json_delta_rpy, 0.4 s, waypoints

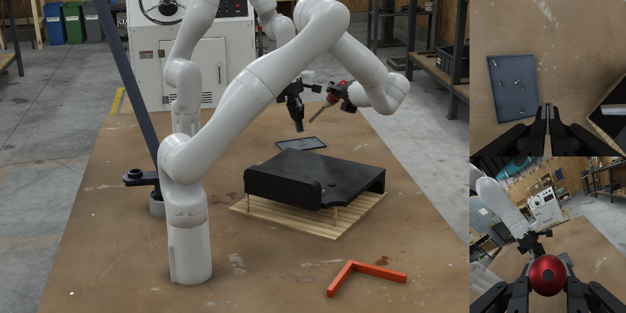R 509 191 242, -20 94 -27, 90 7 -43, 37. L 417 349 95, 15 -22 -96, 13 -96 24, 2. Camera 100 -1606 814, 5 92 -38, 100 -7 -4

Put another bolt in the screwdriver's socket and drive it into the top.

{"right": {"position": {"x": 0.9, "y": -0.1, "z": 0.7}, "rotation": {"roll": -0.3, "pitch": -0.5, "yaw": 0.1}, "grip": 0.32}, "left": {"position": {"x": 1.7, "y": -4.1, "z": 4.0}, "rotation": {"roll": 3.4, "pitch": -3.3, "yaw": -16.9}, "grip": 0.01}}
